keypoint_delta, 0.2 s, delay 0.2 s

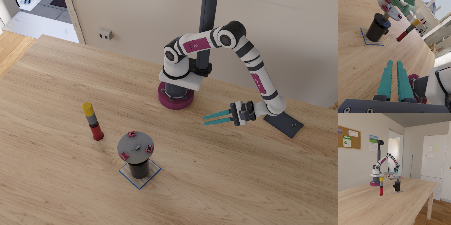R 135 921 617, -89 45 6, -22 -55 81, 10. Camera 1118, 0 82 58, 100 1 0

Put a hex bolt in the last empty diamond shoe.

R581515529529539488514535476
